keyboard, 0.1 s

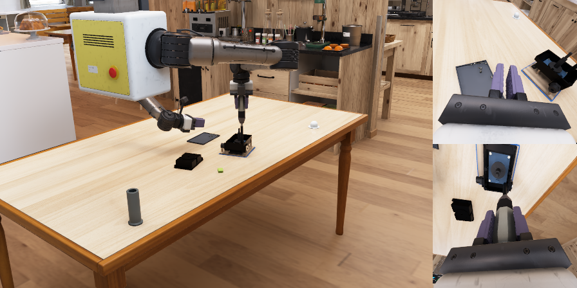R 93 508 1868, 0 100 1, 100 0 -5, 30. L -89 627 2016, 86 22 46, 47 0 -88, 9. Base. Camera 733, -1 34 94, 100 3 0

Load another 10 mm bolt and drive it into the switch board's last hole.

R> x30
